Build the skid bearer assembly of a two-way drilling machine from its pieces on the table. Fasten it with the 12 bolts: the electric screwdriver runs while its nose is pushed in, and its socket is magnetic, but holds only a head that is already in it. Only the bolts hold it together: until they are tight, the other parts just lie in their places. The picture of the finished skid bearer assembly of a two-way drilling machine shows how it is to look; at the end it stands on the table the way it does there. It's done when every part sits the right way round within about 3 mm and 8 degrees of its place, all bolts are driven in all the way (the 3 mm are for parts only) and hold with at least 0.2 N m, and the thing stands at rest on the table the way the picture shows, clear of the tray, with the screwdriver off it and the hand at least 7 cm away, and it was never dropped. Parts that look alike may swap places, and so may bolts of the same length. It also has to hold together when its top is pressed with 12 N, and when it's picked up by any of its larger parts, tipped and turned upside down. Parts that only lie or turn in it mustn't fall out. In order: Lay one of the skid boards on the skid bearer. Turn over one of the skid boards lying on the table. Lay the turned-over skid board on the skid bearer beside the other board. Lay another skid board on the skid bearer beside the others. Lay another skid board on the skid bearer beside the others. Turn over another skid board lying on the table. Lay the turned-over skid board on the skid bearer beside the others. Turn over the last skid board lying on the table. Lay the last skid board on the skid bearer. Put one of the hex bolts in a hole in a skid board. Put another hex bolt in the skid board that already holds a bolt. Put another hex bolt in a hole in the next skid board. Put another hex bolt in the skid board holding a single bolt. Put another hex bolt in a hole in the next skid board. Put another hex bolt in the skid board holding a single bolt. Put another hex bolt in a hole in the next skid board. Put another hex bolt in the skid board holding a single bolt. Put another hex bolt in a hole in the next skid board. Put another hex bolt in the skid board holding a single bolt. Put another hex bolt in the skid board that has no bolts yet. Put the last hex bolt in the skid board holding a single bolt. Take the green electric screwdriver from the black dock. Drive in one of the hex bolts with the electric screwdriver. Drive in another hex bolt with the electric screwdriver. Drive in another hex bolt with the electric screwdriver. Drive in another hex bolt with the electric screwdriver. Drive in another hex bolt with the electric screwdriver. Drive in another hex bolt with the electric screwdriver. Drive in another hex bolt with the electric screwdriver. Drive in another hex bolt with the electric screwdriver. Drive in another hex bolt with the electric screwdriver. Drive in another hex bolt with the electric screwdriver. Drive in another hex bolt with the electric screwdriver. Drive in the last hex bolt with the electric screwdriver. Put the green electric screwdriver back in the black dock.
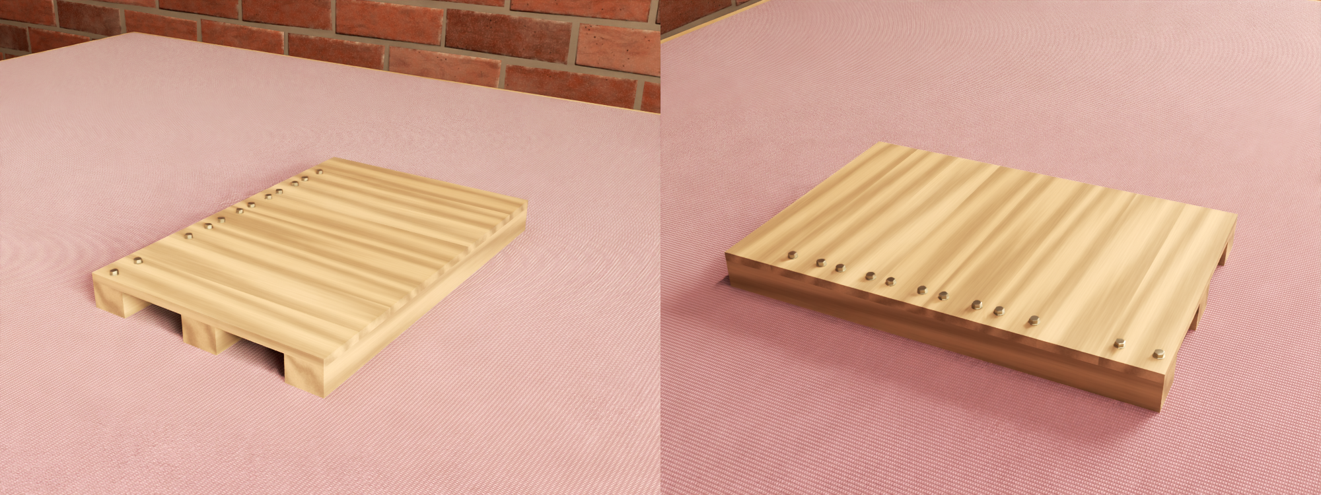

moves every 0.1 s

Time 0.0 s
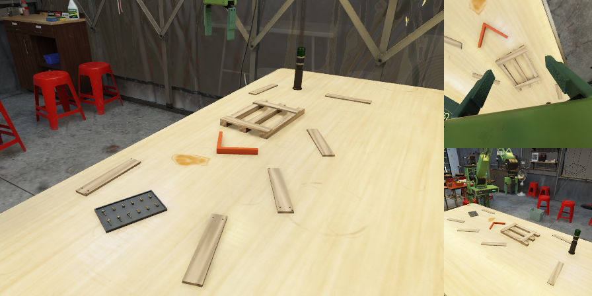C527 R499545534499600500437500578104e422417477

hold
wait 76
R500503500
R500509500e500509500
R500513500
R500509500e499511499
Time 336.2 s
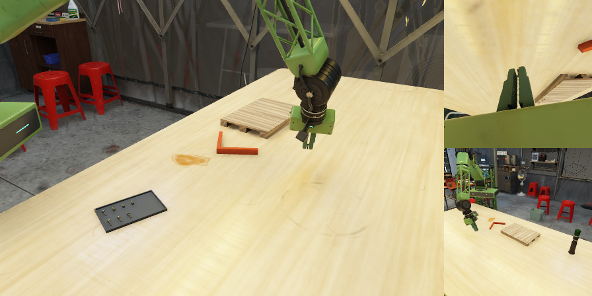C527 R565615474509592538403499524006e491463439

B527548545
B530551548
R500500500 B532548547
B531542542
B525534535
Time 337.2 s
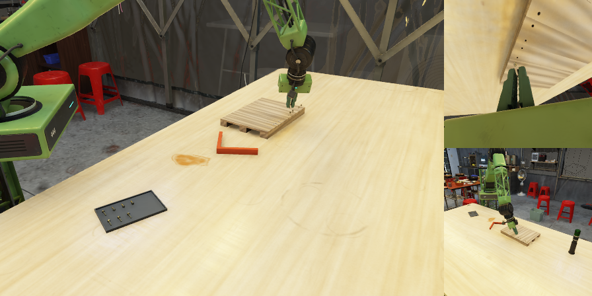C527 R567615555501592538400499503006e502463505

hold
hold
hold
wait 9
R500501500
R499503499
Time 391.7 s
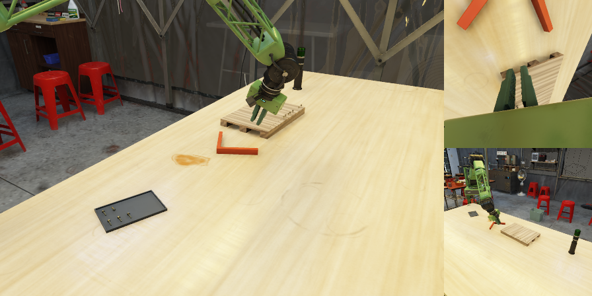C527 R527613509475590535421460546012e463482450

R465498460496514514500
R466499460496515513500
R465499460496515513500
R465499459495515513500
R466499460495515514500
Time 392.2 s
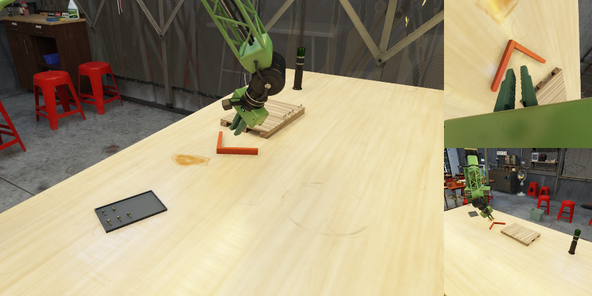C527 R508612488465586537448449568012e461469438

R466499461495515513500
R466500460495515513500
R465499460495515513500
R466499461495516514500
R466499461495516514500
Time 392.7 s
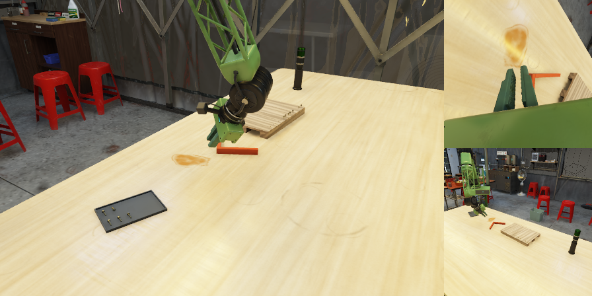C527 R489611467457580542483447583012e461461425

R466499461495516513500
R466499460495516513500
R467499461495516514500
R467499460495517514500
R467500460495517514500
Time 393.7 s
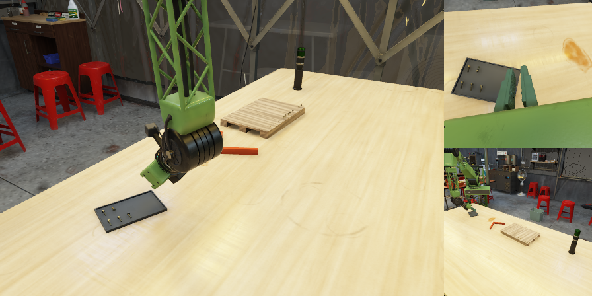C527 R455612428451565558556472578012e466457391

R469510464495517516500
R471510466495517516500
R474511469496516515500
R478512474497514512500
R484513482498510509500
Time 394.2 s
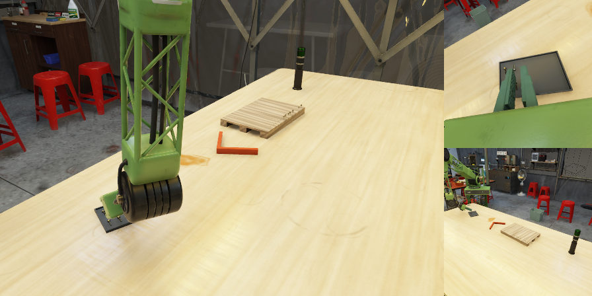C527 R439619411454556569582498556012e471467368

R493515491
R498514498
hold
hold
hold
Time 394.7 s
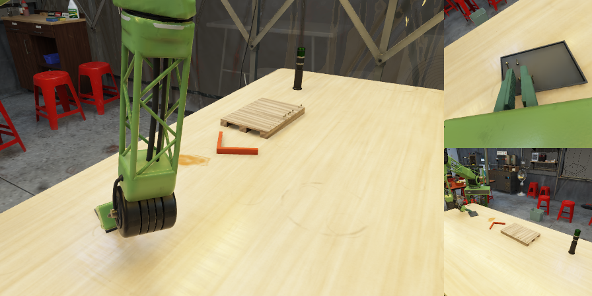C527 R438623409454556569583500555012e474473365

hold
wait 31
R499501501
R497501503500499500500
R496501505
R496501505500498500500
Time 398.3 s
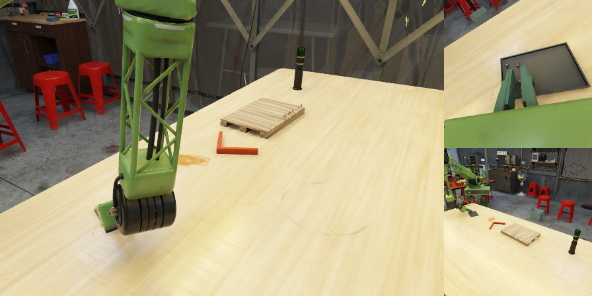C527 R437623411453556569583500556012e474473366

R496501504
R497500504
R497500505
R497501505
R496501505
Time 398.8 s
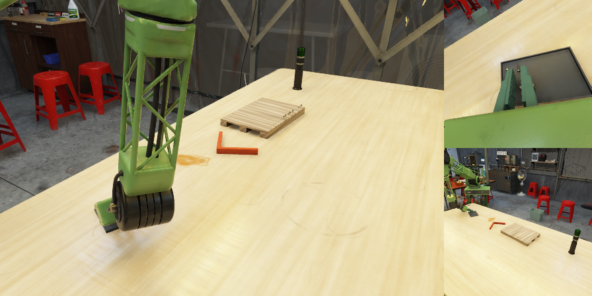C527 R435624413453556568582500557012e475473369

R496501504
R497501505
R497501505
R497501505
R497501504
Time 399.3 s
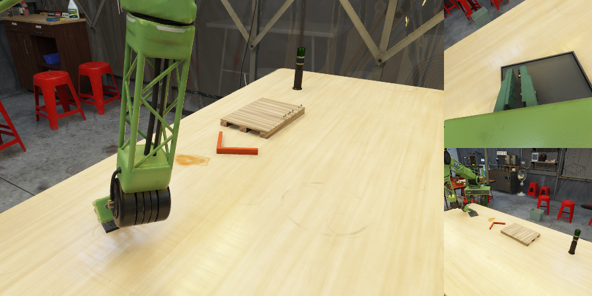C527 R433624416453556568582500557012e475474372

R498503503
R499504501
R500505500
R500504500
R500503500
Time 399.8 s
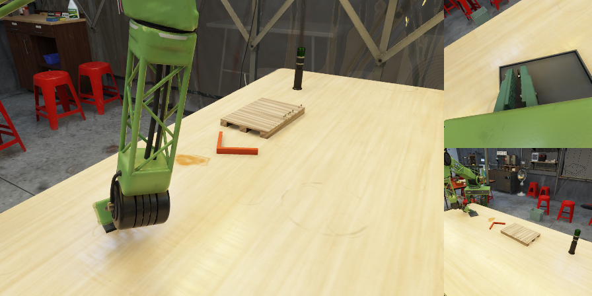C527 R433626417453556568582500557012e476476373

R500503500
R500500500
hold
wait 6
R500501500500500500488
hold
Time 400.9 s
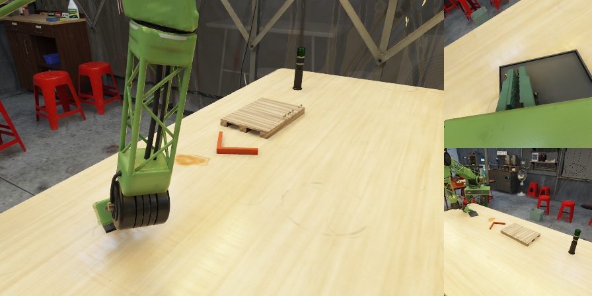C527 R433626417453556568582500557007e477476373

hold
hold
hold
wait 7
R501495501
R503483502500499499500
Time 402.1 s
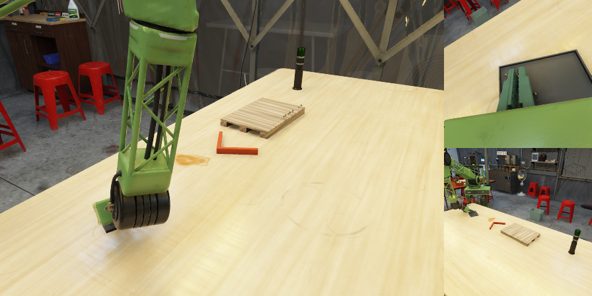C527 R433626417453556568582500557006e476476373

R509475507500495494500
R521477517502488486500
R532481525503482480500
R537483527503480478500
R538484528503481477500
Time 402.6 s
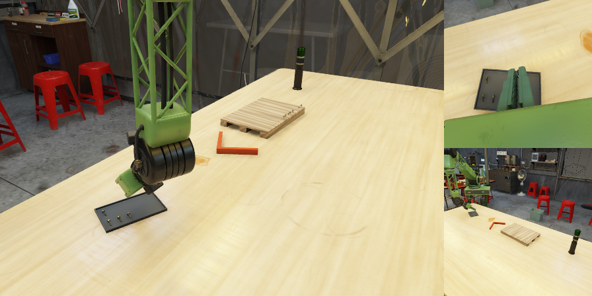C527 R445614426453566559563478574006e466457388

R539488529503481478500
R539492529503481479500
R541497530503481480500
R541500530503481481500
R542502531503481481500
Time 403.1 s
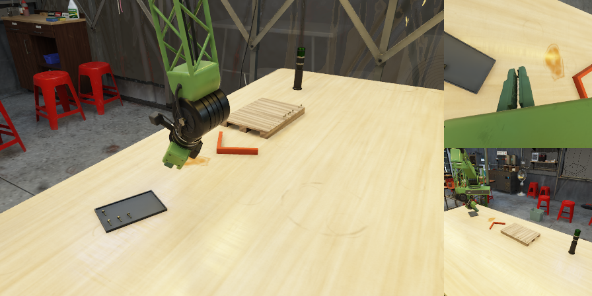C527 R467611441462579548521457588006e459450405

R542502531503481481500
R542502532503481482500
R542502532503481482500
R542501531503482482500
R541501531502483483500
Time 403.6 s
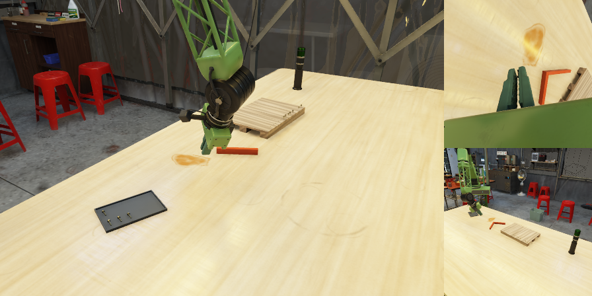C527 R490612458474588540474453584006e457452419

R542501531502483483500
R543502532502482483500
R544502531501482483500
R544503532501483483500
R543503531501484483500
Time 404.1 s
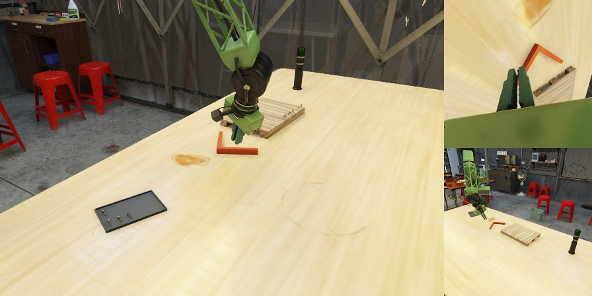C527 R514612475489592536435466568006e458458430

R543503531501484483500
R543504532500484484500
R542504531499484484500
R538504529499486485500
R534504526500488487500
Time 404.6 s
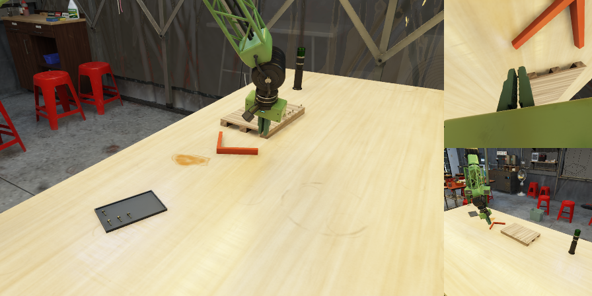C527 R536614491505594535411488544006e460468439

R529504521500490489500
R520503515500493492500
R509501507500496496500
hold
hold
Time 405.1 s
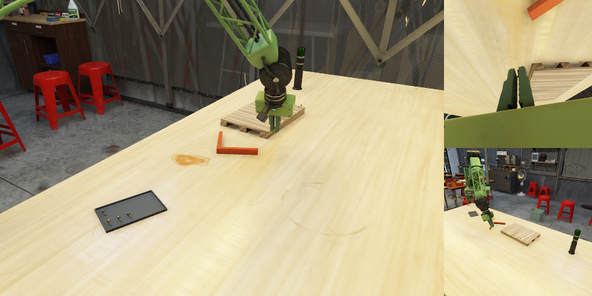C527 R545614498512593536406499534006e462474443

R500501499
B501501500
B508508502
B518519506
B529530509
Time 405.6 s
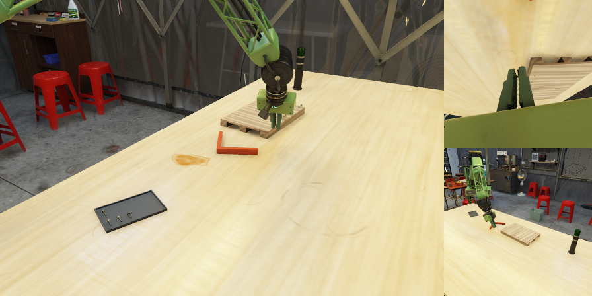C527 R547615507511593536406499533006e464474448

B537536511
B541539512
B539537512
B533532510
B524523507
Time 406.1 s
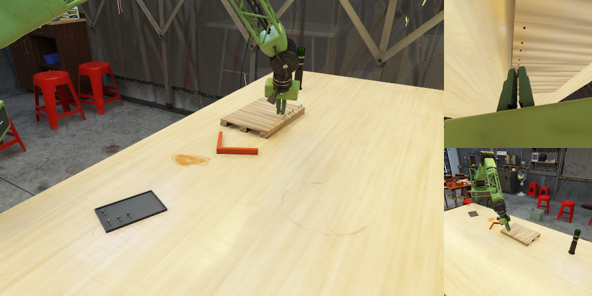C527 R557615540510593536404499529006e476474478

B513511504
hold
hold
hold
hold
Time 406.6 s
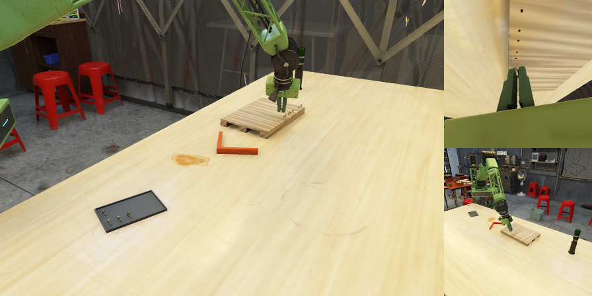C527 R557615542510593536404499529006e478474482

hold
hold
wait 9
R500502499
R500505499
R500506499
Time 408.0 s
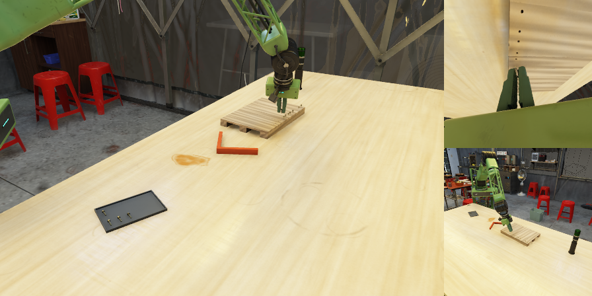C527 R557616542510593536404499528006e478474483

R500506499
R500505498
R500506499
R499505499
R499505499
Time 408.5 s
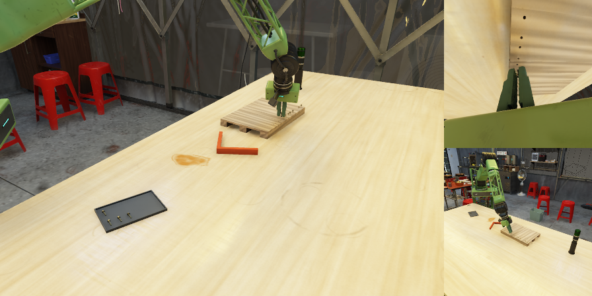C527 R557619542510593536404499528006e479476483

R500505499
R500506499
R500505500
R500503500
R500502500
